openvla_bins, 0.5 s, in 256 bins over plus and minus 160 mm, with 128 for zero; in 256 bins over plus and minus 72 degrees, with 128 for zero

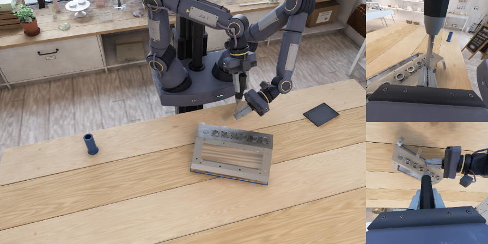R 218 -129 1138, 16 87 46, 91 -31 28, 28. L 225 -26 1270, -82 58 1, -46 -66 59, 2. Base. Camera 1092, -1 -67 -75

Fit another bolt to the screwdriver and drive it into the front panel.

128 128 128 128 128 128 0 128 128 128 128 128 128 39 128 128 128
